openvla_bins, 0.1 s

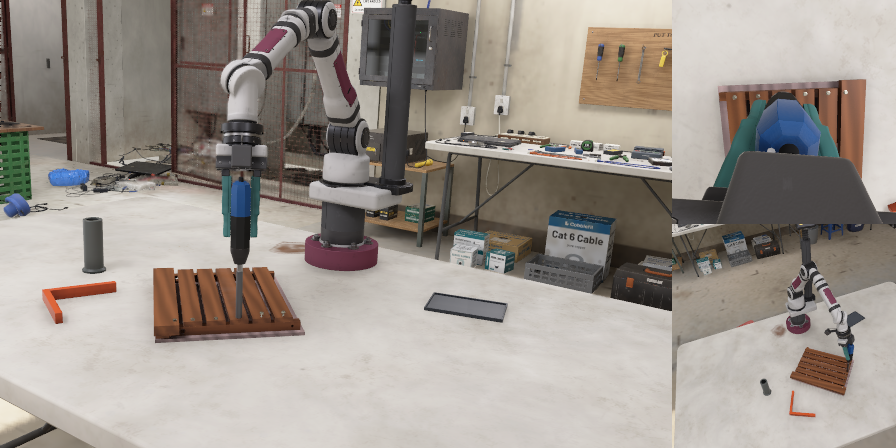R -156 10 1143, -2 100 -3, -99 -2 -13, 31. Camera 468, 5 -97 -24

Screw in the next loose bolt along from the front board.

128 126 127 128 126 127 67
